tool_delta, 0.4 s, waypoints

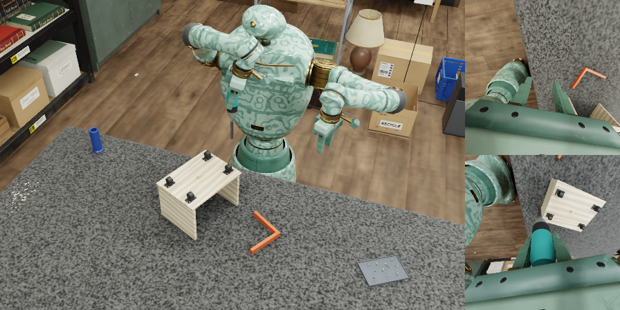R 10 917 1308, -26 97 4, -17 0 -99, 37. L 336 1048 1238, 0 100 1, -66 0 -75, 42. Base. Camera 2087, 1 66 75, 100 -2 0

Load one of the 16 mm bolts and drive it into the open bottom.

R500500499500500500463 L500500500 B532538500
